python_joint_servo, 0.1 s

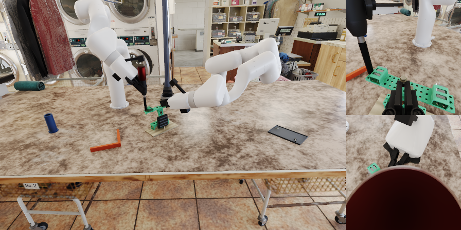R joints 36 -19 -19 141 43 51 84, 419 -104 252, 2 66 -75, 100 -4 0, 29. L joints -52 71 78 127 6 47 -101, 398 3 155, -49 -83 -28, -87 50 4, 3. Camera 1271 55 525, -89 -2 -45, 0 100 -3
right.servo_j([0.635, -0.340, -0.331, 2.459, 0.754, 0.891, 1.461])
right.gripper.move(0.029)
left.servo_j([-0.913, 1.238, 1.355, 2.209, 0.098, 0.827, -1.770])
left.gripper.move(0.003)

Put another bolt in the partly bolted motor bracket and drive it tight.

right.servo_j([0.637, -0.339, -0.331, 2.468, 0.760, 0.884, 1.454])
right.gripper.move(0.000)
left.servo_j([-0.868, 1.291, 1.339, 2.199, 0.093, 0.786, -1.812])
left.gripper.move(0.000)
